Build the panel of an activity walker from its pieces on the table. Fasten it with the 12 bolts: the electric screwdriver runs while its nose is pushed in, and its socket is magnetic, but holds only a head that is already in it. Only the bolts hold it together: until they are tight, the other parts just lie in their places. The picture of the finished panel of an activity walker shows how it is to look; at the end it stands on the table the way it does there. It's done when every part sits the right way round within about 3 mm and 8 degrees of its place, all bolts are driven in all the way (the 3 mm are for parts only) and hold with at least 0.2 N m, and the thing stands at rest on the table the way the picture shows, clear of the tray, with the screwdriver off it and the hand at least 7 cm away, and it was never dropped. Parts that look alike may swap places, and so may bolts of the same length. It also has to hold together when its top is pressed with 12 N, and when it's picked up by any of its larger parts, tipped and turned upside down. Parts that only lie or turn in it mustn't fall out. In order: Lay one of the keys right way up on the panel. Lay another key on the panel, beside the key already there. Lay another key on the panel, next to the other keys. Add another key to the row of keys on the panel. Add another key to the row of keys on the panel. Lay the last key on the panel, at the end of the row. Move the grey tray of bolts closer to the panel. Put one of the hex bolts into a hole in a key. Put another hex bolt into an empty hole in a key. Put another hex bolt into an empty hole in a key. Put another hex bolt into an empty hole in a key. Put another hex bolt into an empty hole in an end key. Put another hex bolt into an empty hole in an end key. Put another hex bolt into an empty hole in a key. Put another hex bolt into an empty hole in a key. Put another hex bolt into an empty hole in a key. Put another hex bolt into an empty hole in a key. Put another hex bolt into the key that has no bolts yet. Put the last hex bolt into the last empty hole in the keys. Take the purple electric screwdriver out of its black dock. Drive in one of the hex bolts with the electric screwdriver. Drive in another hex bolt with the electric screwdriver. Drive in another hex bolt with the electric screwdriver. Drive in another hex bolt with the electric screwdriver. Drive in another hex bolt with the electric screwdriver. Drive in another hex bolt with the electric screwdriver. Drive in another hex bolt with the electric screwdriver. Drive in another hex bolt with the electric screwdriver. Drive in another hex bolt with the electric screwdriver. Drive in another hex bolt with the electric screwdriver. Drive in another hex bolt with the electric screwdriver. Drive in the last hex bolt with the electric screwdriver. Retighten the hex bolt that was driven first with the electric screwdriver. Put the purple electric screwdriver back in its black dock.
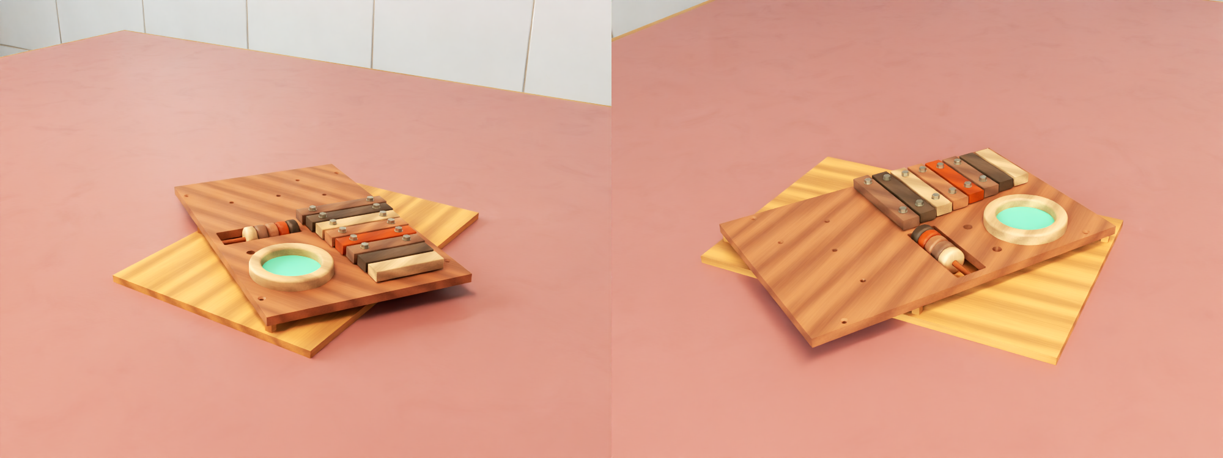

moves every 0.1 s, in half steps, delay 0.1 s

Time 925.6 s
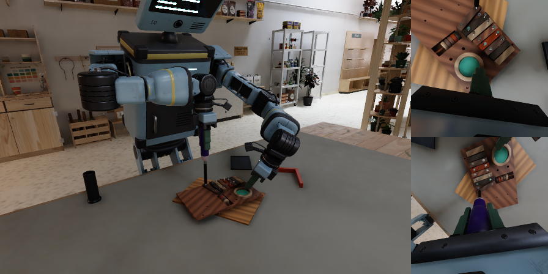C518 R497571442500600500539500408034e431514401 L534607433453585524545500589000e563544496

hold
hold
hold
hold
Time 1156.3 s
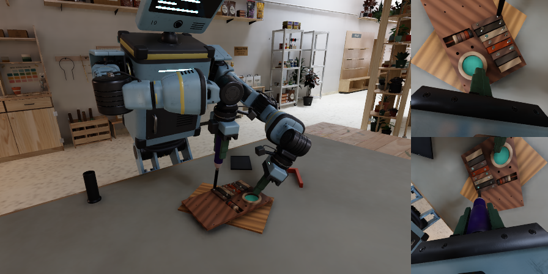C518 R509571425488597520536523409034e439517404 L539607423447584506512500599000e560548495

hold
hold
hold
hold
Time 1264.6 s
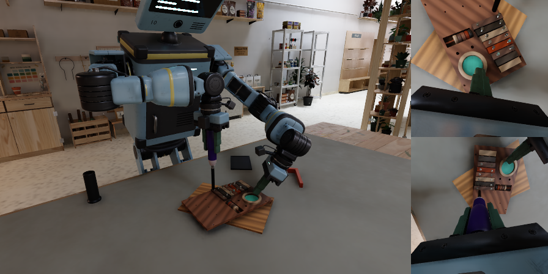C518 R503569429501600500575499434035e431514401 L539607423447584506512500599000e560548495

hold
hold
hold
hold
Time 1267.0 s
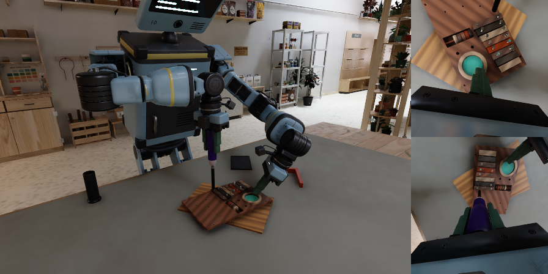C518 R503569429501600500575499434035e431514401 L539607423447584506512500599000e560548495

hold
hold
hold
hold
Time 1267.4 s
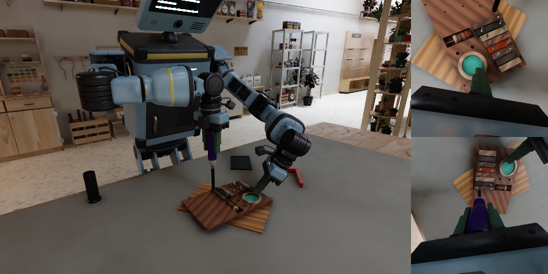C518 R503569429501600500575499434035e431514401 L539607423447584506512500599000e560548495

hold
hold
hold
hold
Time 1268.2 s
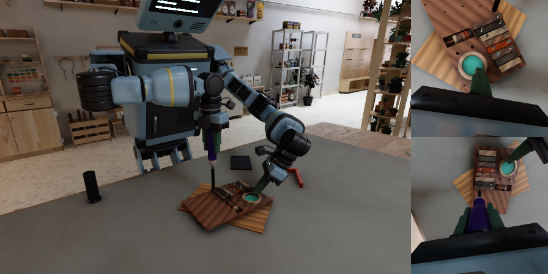C518 R503569429501600500575499433035e431513401 L539607423447584506512500599000e560548495

R504500512
R506502513
R506502511
R502502506
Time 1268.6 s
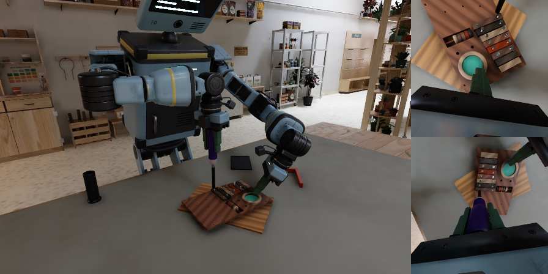C518 R503569431501600500575499434035e432514401 L539607423447584506512500599000e560548495

R501502502
R502502499
R502502499
hold
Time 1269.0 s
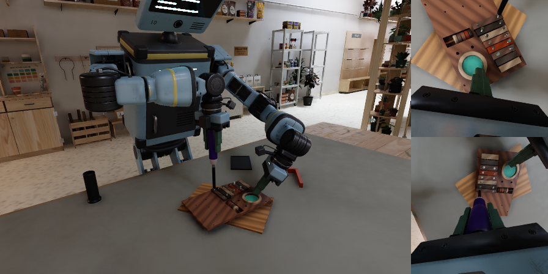C518 R504570432501600500575499434035e432514402 L539607423447585506512500599000e560548495

hold
hold
hold
hold
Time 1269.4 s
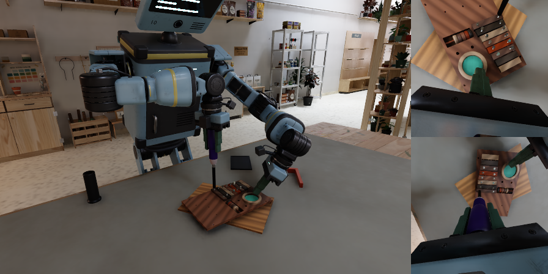C518 R504570432501600500575499434035e432514402 L539607423447585506512500599000e560548495

hold
hold
hold
hold
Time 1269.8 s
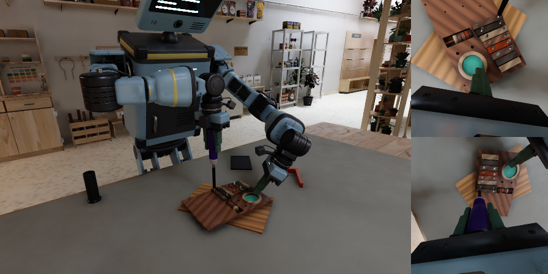C518 R504570432501600500575499434035e432514402 L539607423447585506512500599000e560548495

hold
hold
hold
hold
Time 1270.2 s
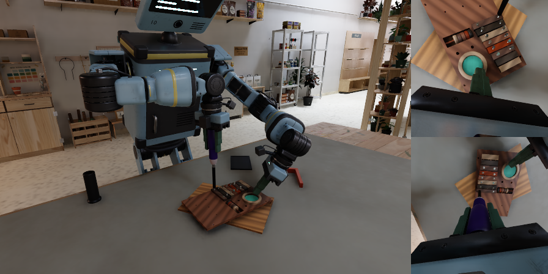C518 R504570432501600500575499434035e432514402 L539607423447585506512500599000e560548495

hold
hold
hold
hold
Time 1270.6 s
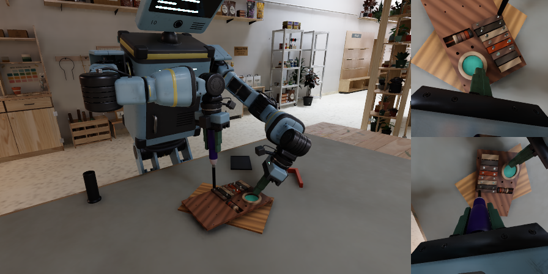C518 R504570432501600500575499434035e432514402 L539607423447585506512500599000e560548495

hold
hold
hold
hold
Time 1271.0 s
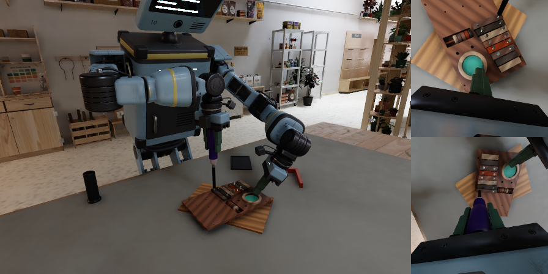C518 R504570432501600500575499434035e432514402 L539607423447585506512500599000e560548495

hold
hold
hold
hold
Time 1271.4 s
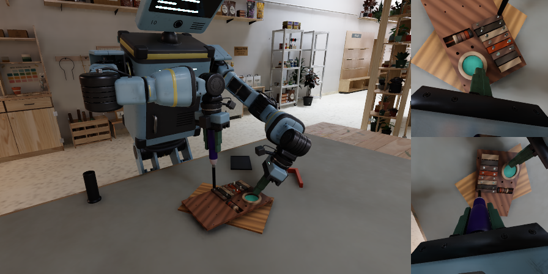C518 R504570432501600500575499434035e432514402 L539607423447585506512500599000e560548495

hold
hold
hold
hold
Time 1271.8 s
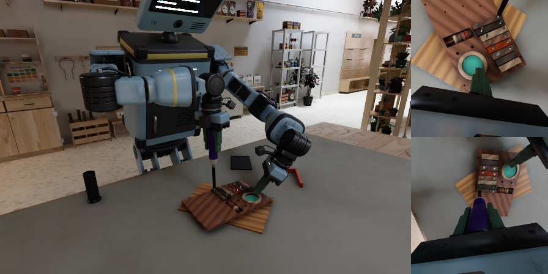C518 R504570432501600500575499434035e432514402 L539607423447585506512500599000e560548495

hold
hold
hold
hold
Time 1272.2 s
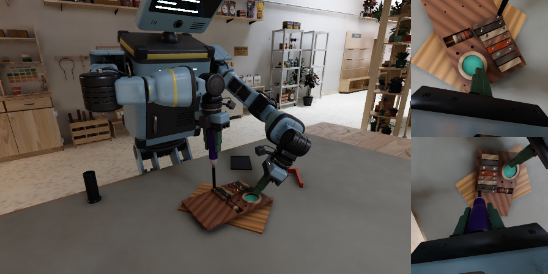C518 R504570432501600500575499434035e432514402 L539607423447585506512500599000e560548495

hold
hold
hold
hold
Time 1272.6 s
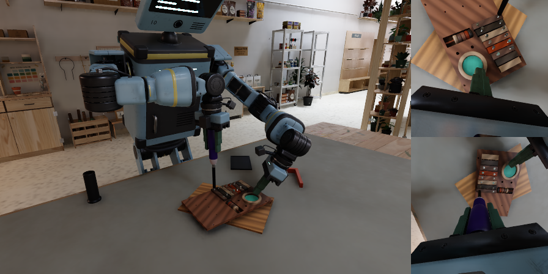C518 R504570432501600500575499434035e432514402 L539607423447585506512500599000e560548495

R502498499
R502496499
R500496497
hold
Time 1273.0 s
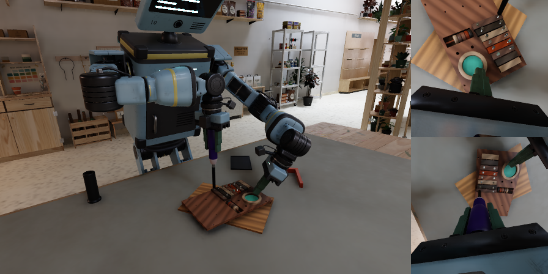C518 R504570432501600500575499434035e433514402 L539607423447584506512500599000e560548495

R500500497
R502502499
R502504499
hold
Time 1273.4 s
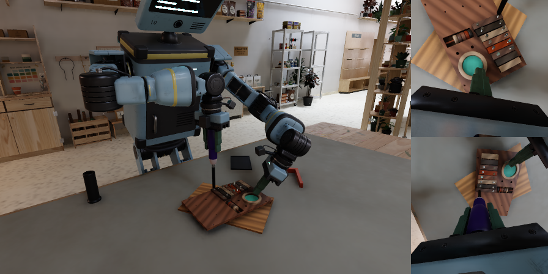C518 R504570432501600500575499434035e432514401 L539607423447585506512500599000e560548495

hold
hold
hold
hold
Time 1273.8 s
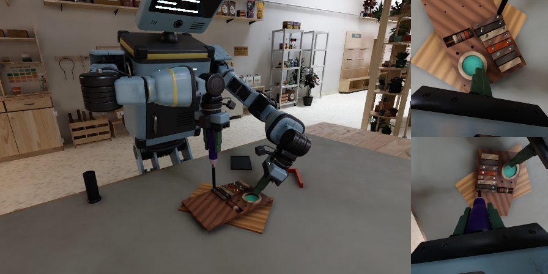C518 R504570432501600500575499434035e432514402 L539607423447585506512500599000e560548495

hold
hold
hold
hold
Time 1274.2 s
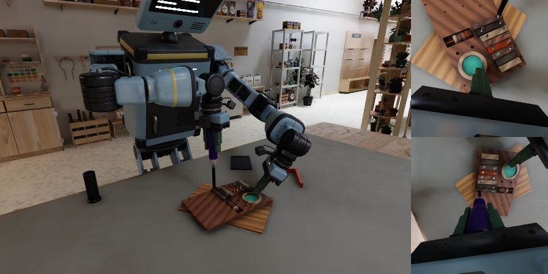C518 R504570432501600500575499434035e432514401 L539607423447585506512500599000e560548495

hold
hold
hold
hold
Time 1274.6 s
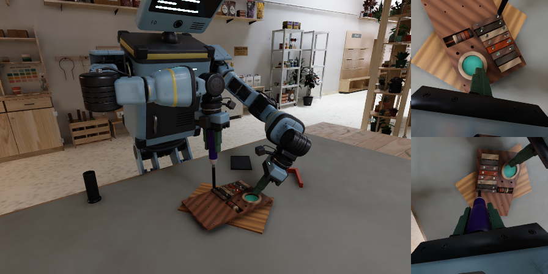C518 R504570432501600500575499434035e432514401 L539607423447585506512500599000e560548495

hold
hold
hold
hold
